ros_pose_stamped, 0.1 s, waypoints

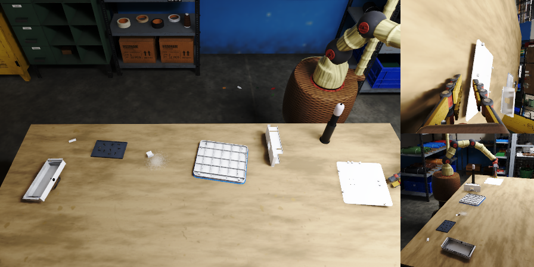R 667 117 796, 17 -78 -60, 11 -59 80, 23. Base. Camera 1380 -694 1893, -66 0 -75, 0 100 0
pose: {position: {x: 0.6671, y: 0.1171, z: 0.7965}, orientation: {x: 0.891, y: 0.087, z: 0.053, w: 0.442}}
gripper: {position: 0.0234}
base: {forward: 0.0000, left: 0.0000, turn_left: 0.000}

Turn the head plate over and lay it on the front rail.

pose: {position: {x: 0.6671, y: 0.1170, z: 0.7945}, orientation: {x: 0.891, y: 0.087, z: 0.053, w: 0.442}}
base: {forward: -0.0001, left: 0.0007, turn_left: 0.000}
